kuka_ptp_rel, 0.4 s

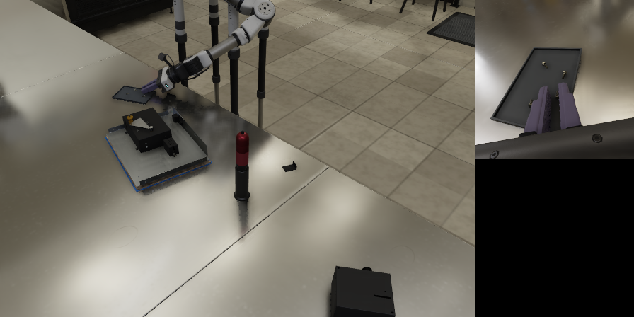R joints -113 70 131 124 64 26 76, 571 32 17, 54 -72 -44, -79 -61 2, 12. Torso joints 675. Base. Camera 1554 1144 856, -64 -43 -64, -56 83 0

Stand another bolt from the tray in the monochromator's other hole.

GRIP(0.2)
